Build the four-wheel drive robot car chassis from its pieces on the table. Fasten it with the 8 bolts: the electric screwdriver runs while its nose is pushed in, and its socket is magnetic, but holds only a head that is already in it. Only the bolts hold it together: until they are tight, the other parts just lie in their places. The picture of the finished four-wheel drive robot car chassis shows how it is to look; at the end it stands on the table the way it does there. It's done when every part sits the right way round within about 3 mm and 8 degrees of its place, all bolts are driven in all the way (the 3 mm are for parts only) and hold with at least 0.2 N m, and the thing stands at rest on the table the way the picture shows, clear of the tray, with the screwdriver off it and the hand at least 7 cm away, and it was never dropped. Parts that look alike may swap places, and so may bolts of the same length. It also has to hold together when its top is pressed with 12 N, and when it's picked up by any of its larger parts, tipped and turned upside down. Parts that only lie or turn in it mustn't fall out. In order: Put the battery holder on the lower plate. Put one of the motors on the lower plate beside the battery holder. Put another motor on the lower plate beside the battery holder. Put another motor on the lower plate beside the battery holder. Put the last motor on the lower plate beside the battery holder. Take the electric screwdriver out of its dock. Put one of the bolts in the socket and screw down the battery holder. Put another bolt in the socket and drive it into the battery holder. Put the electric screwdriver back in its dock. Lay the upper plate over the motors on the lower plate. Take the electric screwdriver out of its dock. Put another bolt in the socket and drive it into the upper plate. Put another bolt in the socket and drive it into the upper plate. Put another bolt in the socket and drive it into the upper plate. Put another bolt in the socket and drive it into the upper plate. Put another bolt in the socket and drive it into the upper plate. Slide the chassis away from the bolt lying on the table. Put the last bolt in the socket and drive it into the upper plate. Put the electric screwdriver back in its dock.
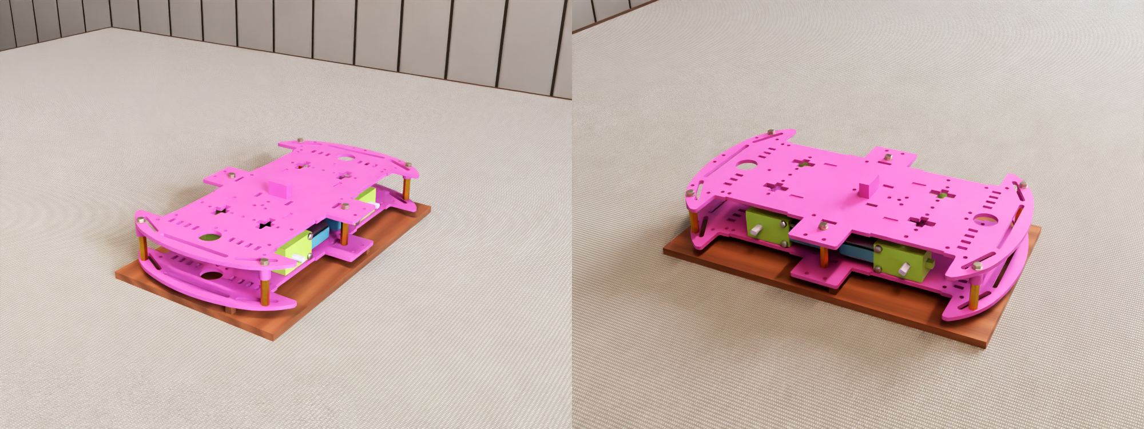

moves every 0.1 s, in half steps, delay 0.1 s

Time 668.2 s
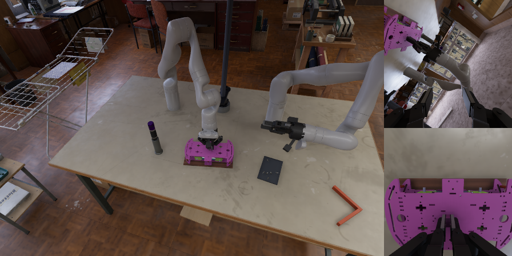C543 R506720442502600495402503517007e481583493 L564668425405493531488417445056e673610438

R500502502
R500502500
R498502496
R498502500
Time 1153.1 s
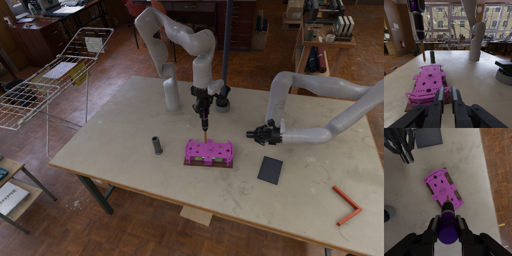C543 R498658437505600498438502422031e446574498 L555699446407520532532498595013e694647445

R405516475
R418526479
R442538485
R469546493
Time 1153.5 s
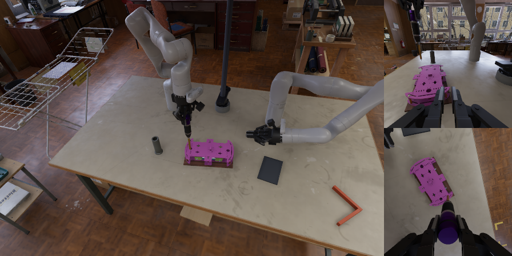C543 R478661432505600498438502422031e436573500 L555699446407520532532498595013e694647445

R490542497
R498530498
R500514500
hold
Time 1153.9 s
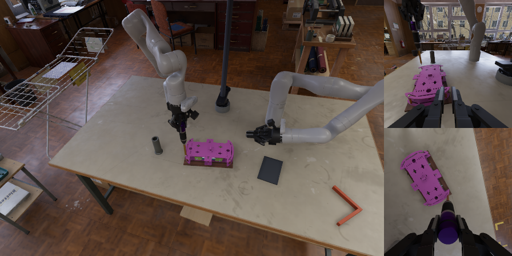C543 R474670431505600499438502422031e434575498 L555699446407520532532498595013e694647445

hold
hold
hold
hold
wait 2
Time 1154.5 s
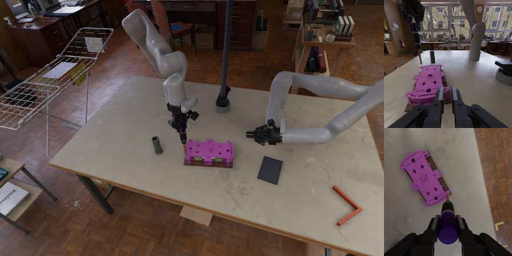C543 R474671431505600499438502422031e434575498 L555699446407520532532498595013e694647445

hold
hold
hold
hold
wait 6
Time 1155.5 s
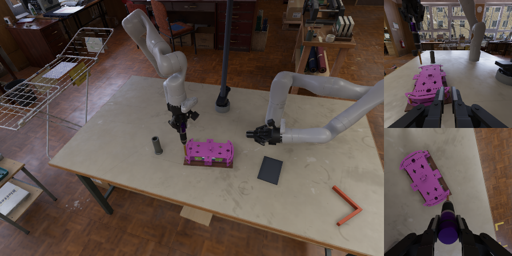C543 R474671431505600499438502422031e434575498 L555699446407520532532498595013e694647445

hold
hold
hold
hold
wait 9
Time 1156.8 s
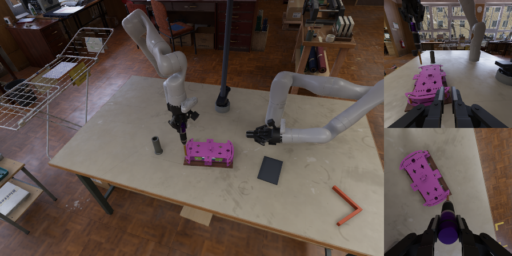C543 R474671431505600499438502422031e434575498 L555699446407520532532498595013e694647445

hold
hold
hold
hold
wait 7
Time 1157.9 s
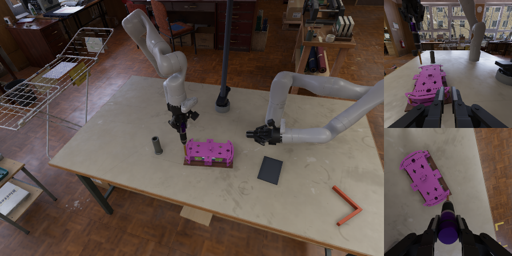C543 R474671431505600499438502422031e434575498 L555699446407520532532498595013e694647445

hold
hold
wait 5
R502500500
R504504500
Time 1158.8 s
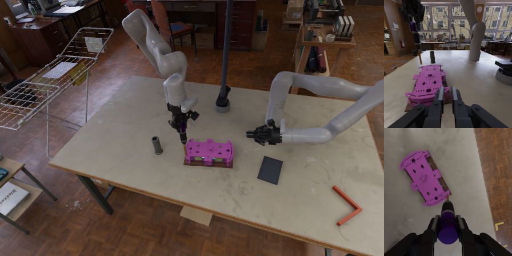C543 R474671431505600499438502422031e434575498 L555699446407520532532498595013e694647445

R504508500
R502510500
R500508500
R500506500
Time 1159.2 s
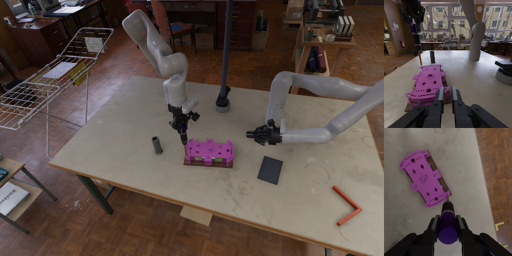C543 R475672431505600499438502422031e434575498 L555699446407520532532498595013e694647445

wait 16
R500500500
R500504500
R500508500
R500512500
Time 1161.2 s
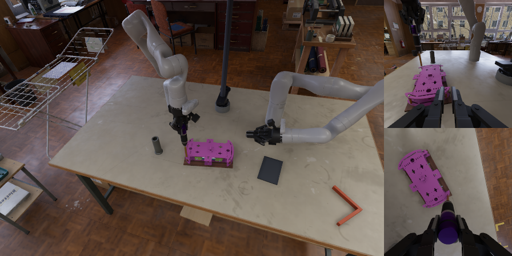C543 R475674431505600499438502422031e434575497 L555699446407520532532498595013e694647445

R500516500
R500516500
hold
hold
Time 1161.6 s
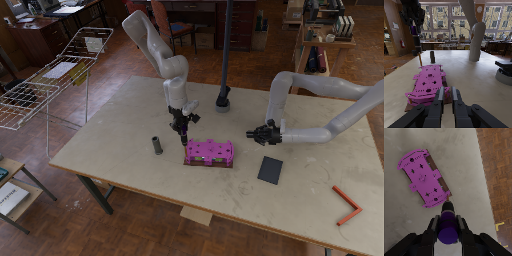C543 R475674431504600499438502422031e434575497 L555699446407520532532498595013e694647445

R498512500500500498500
hold
hold
R500512500
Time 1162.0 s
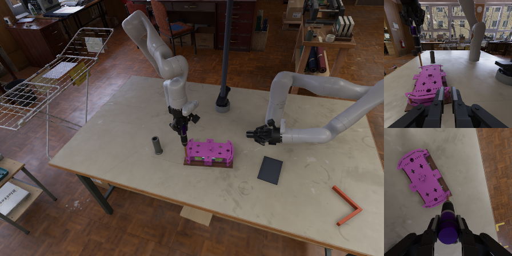C543 R475675430505600499438502422031e434575497 L555699446407520532532498595013e694647445

hold
hold
R500512502
hold
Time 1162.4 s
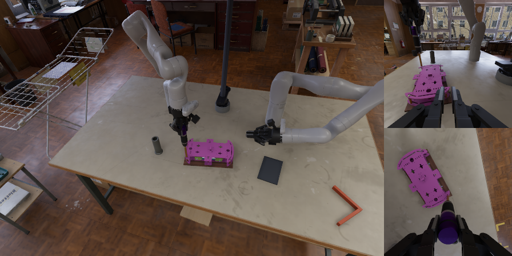C543 R475675430505600499438502422031e434576497 L555699446407520532532498595013e694647445

R500512500
R500512500
R500514500
hold
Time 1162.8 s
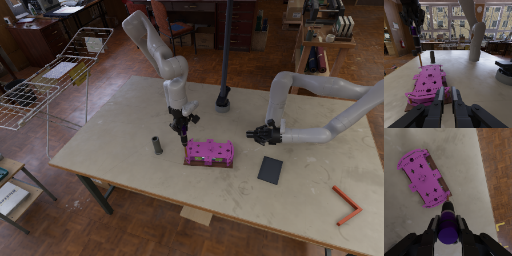C543 R475675430505600499438502422031e434576497 L555699446407520532532498595013e694647445

hold
hold
hold
hold
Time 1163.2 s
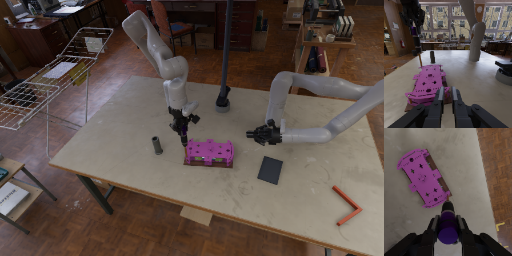C543 R475675431505600499438502422031e434576497 L555699446407520532532498595013e694647445

hold
hold
hold
R500512500
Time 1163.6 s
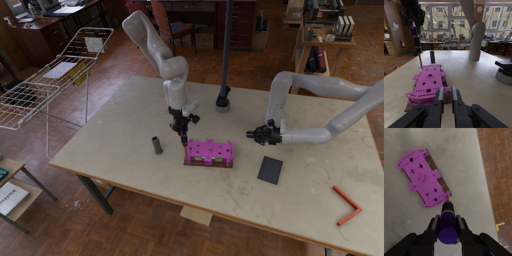C543 R475675430505600499438502422031e434576497 L555699446407520532532498595013e694647445

hold
hold
R500512500
hold
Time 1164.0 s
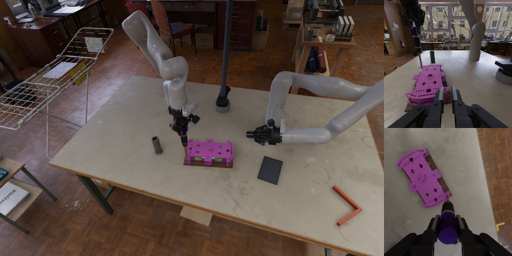C543 R475675430505600499438502422031e434576497 L555699446407520532532498595013e694647445

hold
hold
R500512500
R500512500
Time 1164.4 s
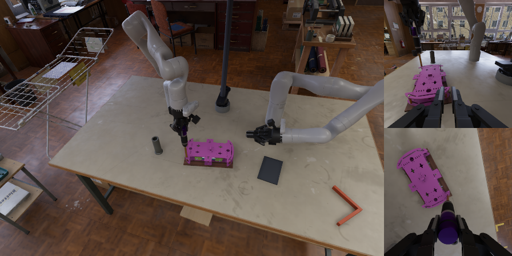C543 R475675431505600499438502421031e434576496 L555699446407520532532498595013e694647445

hold
R500508502
R500504502
R500502500500494498500
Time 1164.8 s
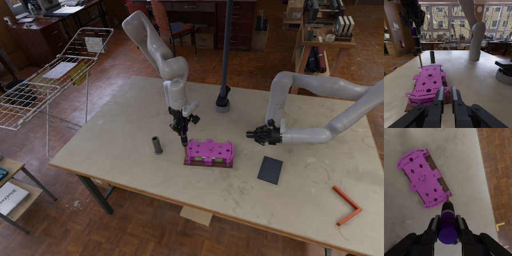C543 R475675430505600499438502422031e434576497 L555699446407520532532498595013e694647445

R500504500500492498500
R500504500500494500500
R500502500
R500498500
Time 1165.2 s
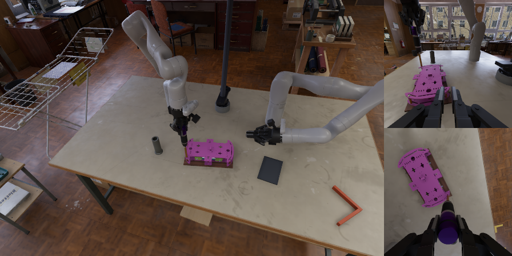C543 R475675431505600499441502420031e434576497 L555699446407520532532498595013e694647445

R500496500
R500492500
R500488500
hold
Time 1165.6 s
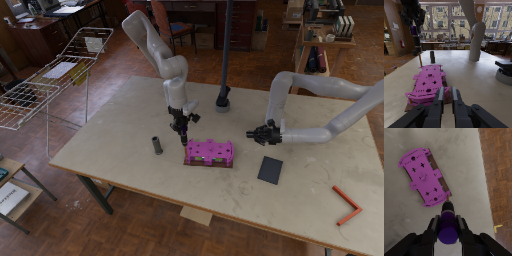C543 R475674431505600499441502419031e434575497 L555699446407520532532498595013e694647445

hold
hold
hold
hold
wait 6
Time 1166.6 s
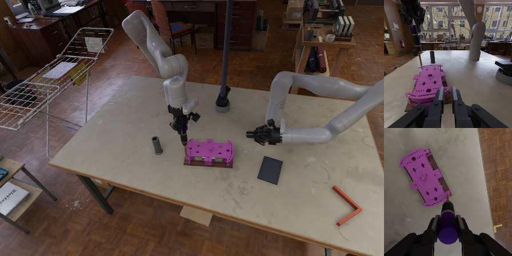C543 R475673431505600499441502419031e434575497 L555699446407520532532498595013e694647445

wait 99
R500490500 L496500500498502496500
R500480502 L490500499495508492506
R500462500 L480498500493516487500e449440446
R500452500 L474500498490522481504
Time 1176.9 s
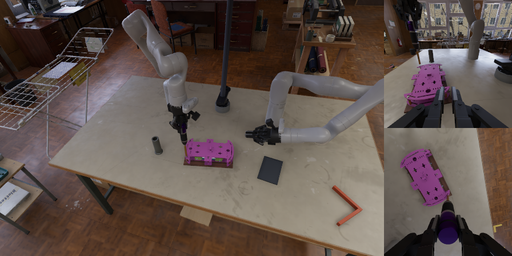C543 R475671431505600499441502419031e434575498 L554699446409525535536499593017e692644442

R495452514500504500500 L468500501486526479500
R487464535500512500500 L466500497484526477500
R473480559500520500500e486468564 L464498499484528477500
R467492579502526500500 L464498499484528477504
